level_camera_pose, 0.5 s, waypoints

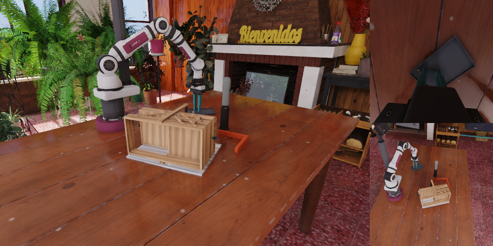R 67 380 1208, 0 100 0, 72 0 -70, 20. Camera 395, 0 36 93, 100 1 0
R517595552500600500572500430020

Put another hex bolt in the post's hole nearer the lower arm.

R517591552500600500575500434020
